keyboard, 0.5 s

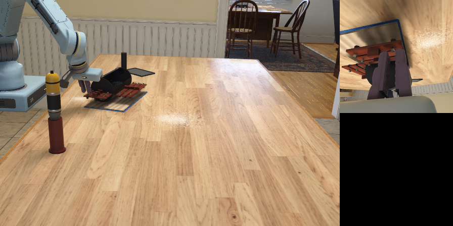R -300 415 1385, 11 94 34, -96 2 27, 10. Base. Camera 488, 1 34 94, 100 -3 0

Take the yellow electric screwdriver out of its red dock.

> a3 r47 s21 k6 e2 j2 z40
